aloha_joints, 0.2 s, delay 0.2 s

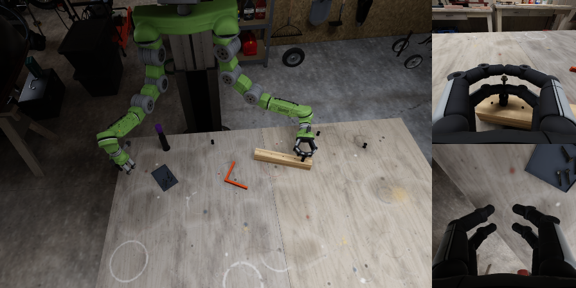R joints 20 13 66 32 123 144 43, 559 -370 137, 0 -1 -100, 50 87 -1, 28, tips 18 -22 147, 18 22 147, -18 22 147, -18 -22 147. L joints 60 6 38 47 99 -84 31, 553 560 120, 95 -17 -25, -17 -98 0, 0, tips 18 6 130, 18 -6 130, -18 -7 130, -18 8 130. Torso joints 650. Base. Camera 1276 146 1286, -59 -3 -81, 4 100 -7
[1.052, 0.109, 0.661, 0.823, 1.725, -1.473, 0.537, 0.00, 0.018, 0.006, 0.130, 0.018, -0.006, 0.130, -0.018, -0.007, 0.130, -0.018, 0.008, 0.130, 0.346, 0.232, 1.143, 0.557, 2.150, 2.507, 0.754, 0.22, 0.018, -0.022, 0.147, 0.018, 0.022, 0.147, -0.018, 0.022, 0.147, -0.018, -0.022, 0.147, 0.650, 0.000, 0.000, 0.000]

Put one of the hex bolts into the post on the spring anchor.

[1.082, 0.156, 0.549, 0.773, 1.948, -1.481, 0.352, 0.00, 0.018, 0.004, 0.129, 0.018, -0.003, 0.128, -0.018, -0.003, 0.128, -0.018, 0.004, 0.128, 0.346, 0.231, 1.143, 0.557, 2.150, 2.507, 0.754, 0.22, 0.018, -0.022, 0.146, 0.018, 0.022, 0.147, -0.018, 0.022, 0.147, -0.018, -0.022, 0.147, 0.650, 0.000, 0.000, 0.000]
